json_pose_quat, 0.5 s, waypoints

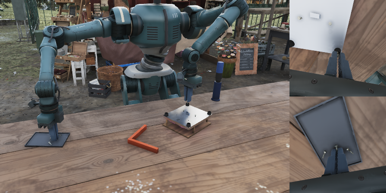R 383 -581 15, 0 0 -100, -87 49 0, 3. L 370 26 87, -2 3 -100, -94 -35 1, 6. Base. Camera 1269 -522 557, -86 31 -41, 34 94 0
{"right": {"position": [0.383, -0.581, 0.015], "rotation": [0.000, -0.506, 0.863, 0.002], "gripper": 0.003}, "left": {"position": [0.370, 0.026, 0.087], "rotation": [0.009, -0.821, 0.570, 0.018], "gripper": 0.006}, "base": [0.000, 0.000, 0.000]}

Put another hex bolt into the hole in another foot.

{"right": {"position": [0.384, -0.580, 0.016], "rotation": [0.001, -0.506, 0.863, 0.001], "gripper": 0.000}, "left": {"position": [0.371, 0.027, 0.085], "rotation": [0.008, -0.821, 0.570, 0.017], "gripper": 0.000}}
